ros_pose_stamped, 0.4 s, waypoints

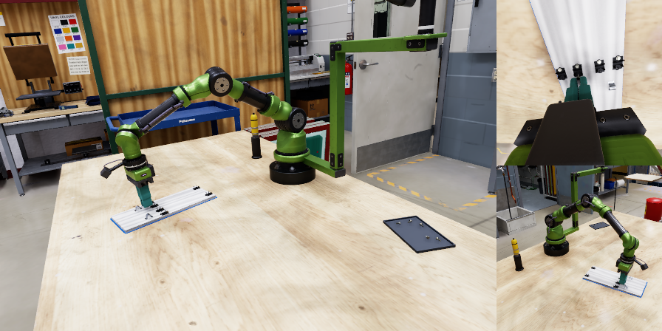R 528 -22 33, -7 -3 -100, -22 97 -1, 6. Camera 621 1013 473, -38 -86 -33, -90 43 -8
pose: {position: {x: 0.5284, y: -0.0219, z: 0.0327}, orientation: {x: 0.112, y: -0.993, z: 0.011, w: 0.038}}
gripper: {position: 0.0062}

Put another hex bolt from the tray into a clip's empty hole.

pose: {position: {x: 0.5286, y: -0.0220, z: 0.0302}, orientation: {x: 0.112, y: -0.993, z: 0.011, w: 0.037}}
gripper: {position: 0.0002}
